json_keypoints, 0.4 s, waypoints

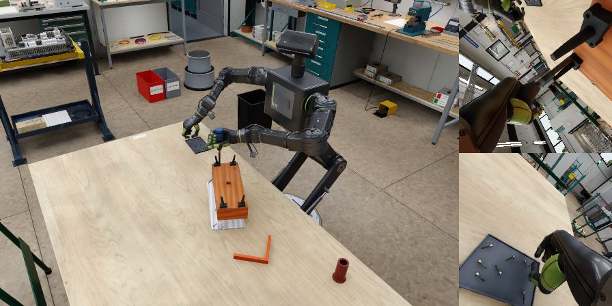R 438 -351 33, 7 -2 -100, 99 -13 7, 1, tips 17 35 106, 18 59 107, 7 43 74, -10 40 66, -21 39 60. L 546 44 234, 99 1 -13, 1 99 16, 0, tips 16 -43 124, 17 -53 123, 6 -42 79, -10 -38 76, -23 -36 73. Base. Camera 1193 1204 1103, -45 -69 -56, -84 54 2
{"right": {"points": [429.7, -349.3, 152.7, 427.8, -349.8, 32.2, 448.8, -352.6, 33.8], "thumb": [17.3, 34.7, 106.3], "index": [18.3, 58.9, 107.4], "middle": [6.5, 43.2, 73.8], "ring": [-9.9, 40.4, 65.8], "little": [-21.1, 38.7, 59.6]}, "left": {"points": [426.6, 42.3, 249.2, 545.7, 53.7, 235.7, 545.5, 34.0, 232.4], "thumb": [15.6, -43.0, 123.8], "index": [16.8, -52.8, 123.2], "middle": [5.8, -42.2, 79.0], "ring": [-9.7, -38.1, 75.7], "little": [-22.7, -36.4, 73.2]}, "base": [0.0, 0.0, 0.000]}

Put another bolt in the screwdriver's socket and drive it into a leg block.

{"right": {"points": [427.5, -351.0, 124.3, 426.4, -350.9, 3.9, 447.4, -353.2, 5.6], "thumb": [17.2, 35.3, 106.4], "index": [18.3, 58.3, 107.5], "middle": [6.5, 43.2, 73.9], "ring": [-9.9, 40.4, 65.4], "little": [-21.0, 38.8, 59.2]}, "left": {"points": [422.1, 43.7, 248.2, 541.6, 55.5, 239.2, 541.7, 35.7, 236.3], "thumb": [16.5, -55.3, 119.7], "index": [18.8, -40.9, 117.8], "middle": [6.0, -44.2, 73.0], "ring": [-9.7, -40.5, 65.8], "little": [-20.7, -38.8, 59.6]}, "base": [-0.1, -0.7, 0.000]}
